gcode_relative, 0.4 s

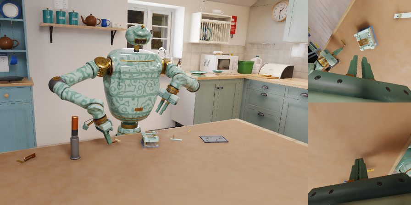R 429 -308 31, -1 34 -94, -99 -14 -4, 0. L 512 -52 194, -16 -45 -88, 77 50 -40, 13. Base. Camera 1618 -724 549, -84 49 -23, 49 87 4

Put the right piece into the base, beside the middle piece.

T1 G91 G1 X12.0 Y30.2 Z52.5 A5.4 B-7.8 C6.7 S0.0
T2 G91 G1 X-24.4 Y-10.9 Z-42.6 A7.3 B-0.2 C4.5 S13.0
